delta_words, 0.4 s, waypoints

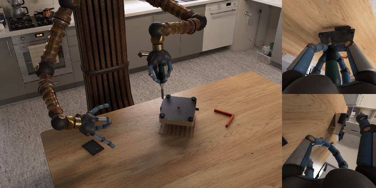R -211 932 1240, 79 42 44, 58 -73 -36, 0, tips 0 -7 163, 115 0 177, 0 9 164, -124 0 174. L 82 746 1397, 7 100 -7, -40 9 91, 23, tips 0 22 178, 15 -4 177, -7 -21 177, -29 7 178. Base. Camera 1832, -2 51 86, 100 4 0

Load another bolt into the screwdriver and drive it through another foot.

R right 15 up 15 near 1 tipaway 16 cw 5 tipright 1t500516486i500500500m500476477r495500496 L left 86 up 11 near 35 tipnear 2 cw 7 tipright 1 close 15t502477486i476505484m498535475r539493474 B500500500
